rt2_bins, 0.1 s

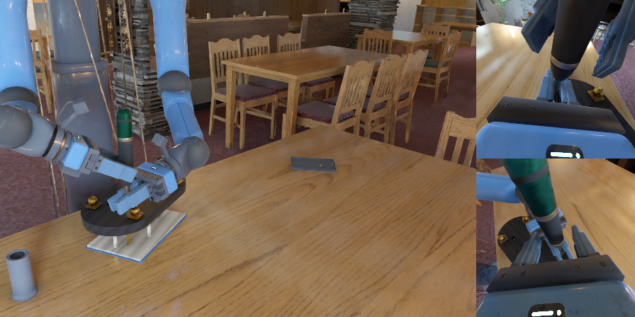R 512 -112 212, 15 85 -50, 99 -14 6, 62. L 524 -134 141, 25 -94 -23, -97 -24 -7, 14. Base. Camera 1292 -403 573, -74 55 -38, 58 81 3

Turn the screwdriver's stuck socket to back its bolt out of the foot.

0 128 128 128 128 128 128 88 129 128 128 128 129 135 255 128 128 128
